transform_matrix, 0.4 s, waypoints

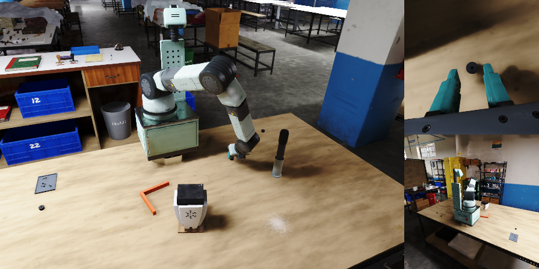R 182 276 44, -64 11 -76, 17 98 -1, 36. Camera 1102 -277 797, -79 33 -52, 38 93 1
matrix: -0.753 0.173 -0.635 0.182 0.136 0.985 0.108 0.276 0.644 -0.005 -0.765 0.044; gripper: 0.036

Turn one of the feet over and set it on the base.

matrix: -0.754 0.172 -0.634 0.161 0.132 0.985 0.110 0.280 0.643 -0.001 -0.766 0.019
